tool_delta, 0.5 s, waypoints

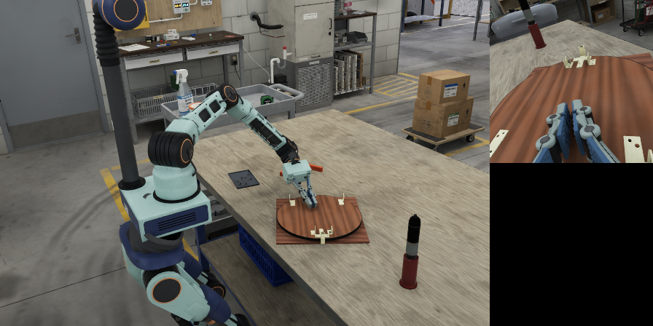R 188 835 1468, 25 38 -89, -96 2 -27, 6. Base. Camera 1635, -3 41 91, 100 6 0

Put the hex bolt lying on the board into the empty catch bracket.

R532522530492465554494 B500500500
